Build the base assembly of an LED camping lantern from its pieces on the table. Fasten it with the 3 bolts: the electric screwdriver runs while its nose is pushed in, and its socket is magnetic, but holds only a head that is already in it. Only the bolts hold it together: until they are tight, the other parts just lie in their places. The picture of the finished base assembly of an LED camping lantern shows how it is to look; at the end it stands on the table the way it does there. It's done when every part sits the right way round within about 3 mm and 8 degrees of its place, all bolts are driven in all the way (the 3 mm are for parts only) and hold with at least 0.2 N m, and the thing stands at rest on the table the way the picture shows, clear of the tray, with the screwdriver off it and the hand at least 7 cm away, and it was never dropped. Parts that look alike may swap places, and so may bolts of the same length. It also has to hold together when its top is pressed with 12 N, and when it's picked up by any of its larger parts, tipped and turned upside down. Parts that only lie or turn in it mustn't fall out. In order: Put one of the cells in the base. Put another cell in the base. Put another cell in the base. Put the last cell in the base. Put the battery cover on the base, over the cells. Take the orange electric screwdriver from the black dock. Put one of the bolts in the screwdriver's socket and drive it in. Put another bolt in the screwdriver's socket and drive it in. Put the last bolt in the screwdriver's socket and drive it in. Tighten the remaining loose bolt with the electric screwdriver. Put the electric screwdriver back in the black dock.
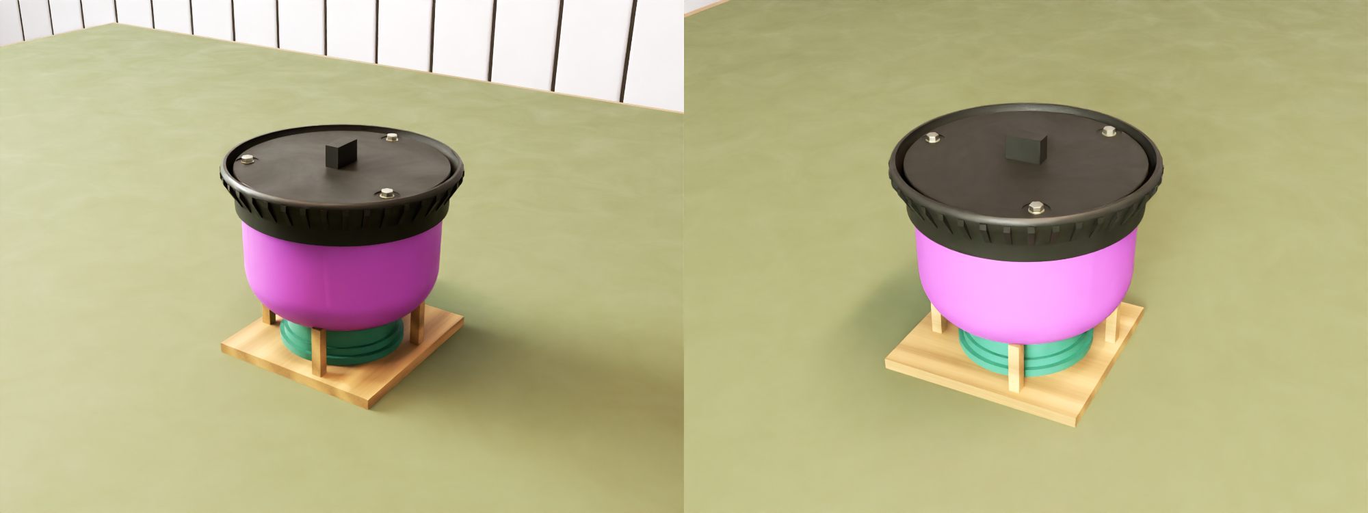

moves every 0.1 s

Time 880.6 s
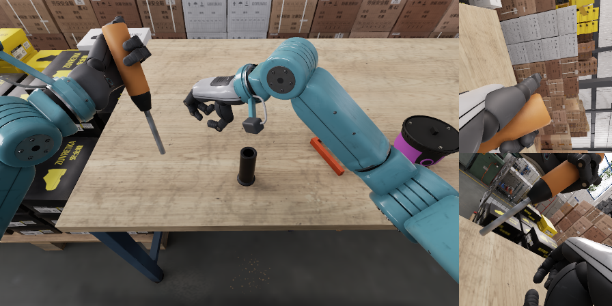C550 R489583343478597513416474548004t517533607i518561608m506544574e573578293 L473537342585457530510457410000t566404578i520472580m504474567e398592261 E500550

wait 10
R501500500 L501499500
R508498499 L509499499501500501500
R517495498 L519499499503500503500
R528492497 L532499498505500504500
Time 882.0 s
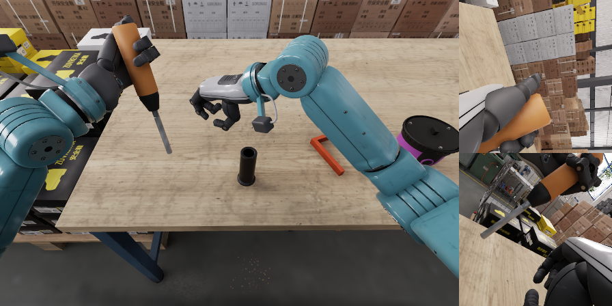C550 R493581343478597513416474548004t517533607i518561608m506544574e575578293 L478537342586458529511460409000t566404578i520472580m504474567e401593263 E500550

R536491497 L540500498507500505500
R541489496 L545501498508500505500
R544488496 L547501497509500505500
R546488496 L549501496509500506500e540509510
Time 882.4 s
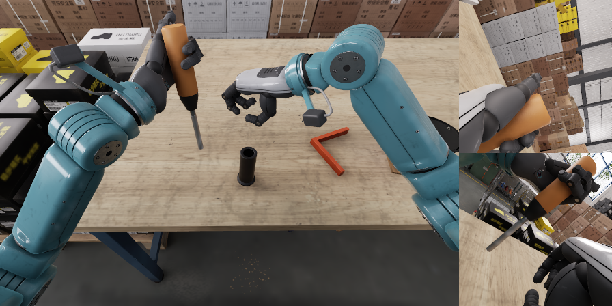C550 R511577341477597513416474548004t517533607i518561608m506544574e587577289 L497538340589461523513472405000t566404578i520472580m504474567e417599268 E500550

R546489496 L549502496508500506500
R545488495 L547504497508499505500e537505506
R545488494 L544505498507499505500
R544488495 L538505497506500505500
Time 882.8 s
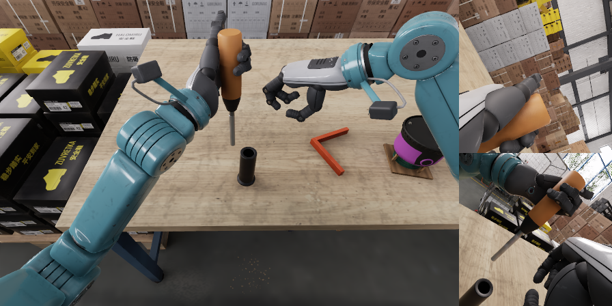C550 R530572339477597513416474548004t517533607i518561608m506544574e601575283 L517540339591465520515484402000t566404578i520472580m504474567e433601271 E500550

R542489495 L531506497505500504500
R536490496 L521509498504500503500
R530492497 L513510499
R523494498 L506507499
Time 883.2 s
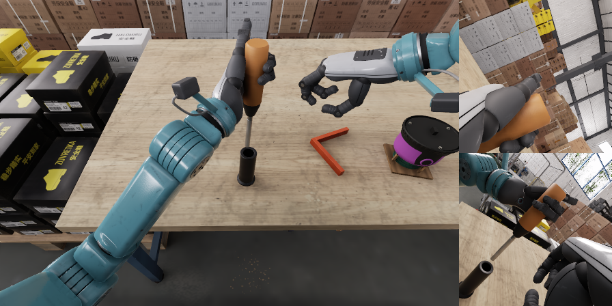C550 R545568338477597513416474548004t517533607i518561608m506544574e610572277 L525544338593467518516490402000t566404578i520472580m504474567e441603270 E500550

R517495499 L502503500500500501500
R509497499
hold
hold
R500500500
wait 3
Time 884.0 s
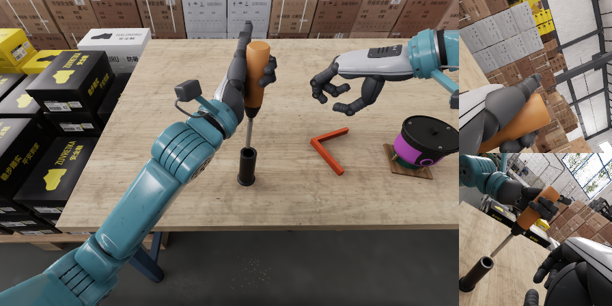C550 R548567337478597513416474548004t517533607i518561608m506544574e612571276 L525544338593467518516490402000t566404578i520472580m504474567e441603269 E500550

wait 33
L501504500
L501510500
L502517500
L501522500
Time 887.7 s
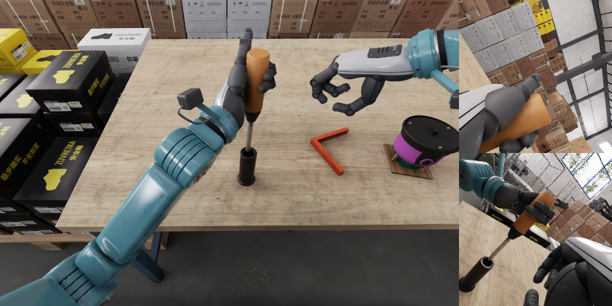C550 R548567337478597513416474548004t517533607i518561608m506544574e612571276 L525547339593467518516490402000t566404578i520472580m504474567e441605267 E500550

L501527500
L500530499
L500532499
L499531500
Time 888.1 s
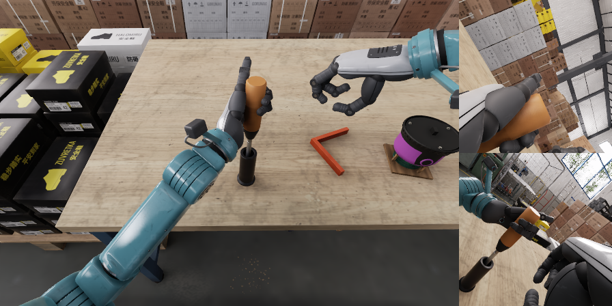C550 R548567337478597513416474548004t517533607i518561608m506544574e612571276 L526559338593467518516490402000t566404578i520472580m504474567e440608260 E500550

L499526500
L500519500
L501511500
hold
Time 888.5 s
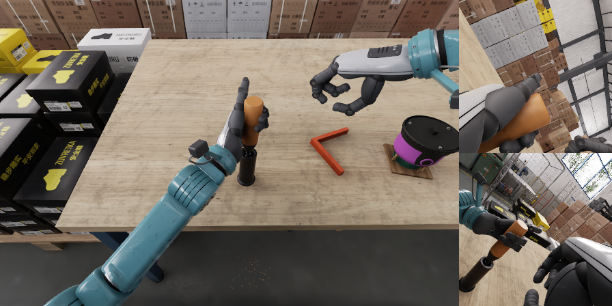C550 R548567337478597513416474548004t517533607i518561608m506544574e612571276 L526569338593467518516490402000t566404578i520472580m504474567e440610256 E500550

L500500500
hold
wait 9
L500501500
L500503500
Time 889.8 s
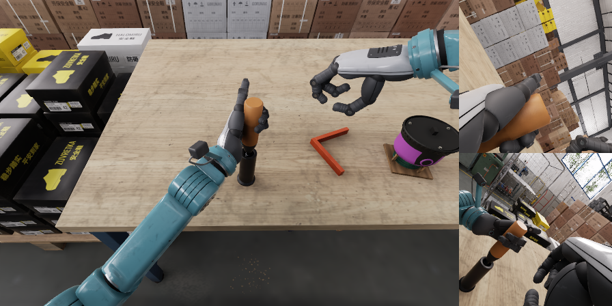C550 R548567337478597513416474548004t517533607i518561608m506544574e612571276 L526570338593467518516490402000t566404578i520472580m504474567e440610256 E500550

L500505500
L501505500
L501505500
L500505499
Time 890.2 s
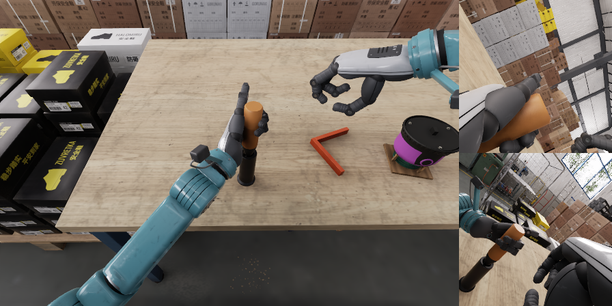C550 R548567337478597513416474548004t517533607i518561608m506544574e612571276 L526572339593467518516490402000t566404578i520472580m504474567e440610255 E500550

L500505499
L500505500
L501505501
L501505500
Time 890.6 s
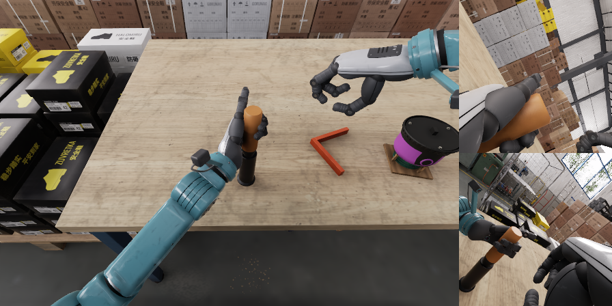C550 R548567337478597513416474548004t517533607i518561608m506544574e612571276 L526575339593467518516490402000t566404578i520472580m504474567e441610254 E500550

L500505500
L500499500
hold
hold
